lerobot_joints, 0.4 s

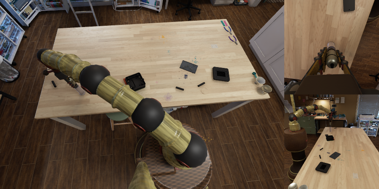R joints -52 61 12 40 1 68 128, 538 645 158, -2 -2 -100, -97 -24 2, 32. Torso joints 257. Base. Camera 38 196 964, 41 -4 -91, -9 -100 1
{"j1.pos": -51.7, "j2.pos": 60.8, "j3.pos": 11.7, "j4.pos": 40.3, "j5.pos": 0.5, "j6.pos": 68.0, "j7.pos": 127.7, "grip.pos": 24, "t1.pos": 256.5, "forward.pos": 0.0, "left.pos": 0.0, "turn_left.pos": 0.0}

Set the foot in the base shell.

{"j1.pos": -51.8, "j2.pos": 61.0, "j3.pos": 11.6, "j4.pos": 40.2, "j5.pos": 0.2, "j6.pos": 68.2, "j7.pos": 127.9, "grip.pos": 47, "t1.pos": 256.5, "forward.pos": 0.0, "left.pos": 0.0, "turn_left.pos": 0.0}
